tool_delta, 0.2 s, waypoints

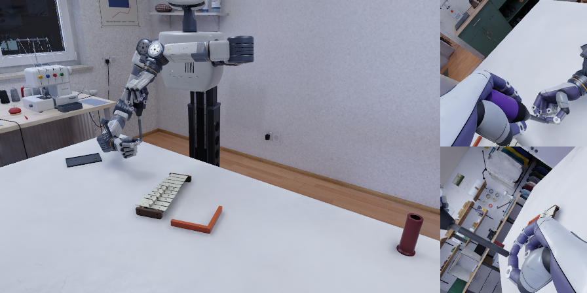R -313 474 1202, 99 -17 -2, -2 0 -100, 0, tips 18 39 106, 20 51 108, 7 45 63, -10 43 56, -22 41 51. L -320 328 1204, 1 100 0, 74 0 67, 27, tips 14 -23 124, 24 -65 125, 6 -65 125, -10 -44 56, -22 -42 51. Base. Camera 617, 0 38 93, 100 -1 0

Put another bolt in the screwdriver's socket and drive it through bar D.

R496500500t500502499i500497498m499499504r500499503l501499503 L500500498500500500485t503465487i497516495m500514495r500500500l500500501 B500500500
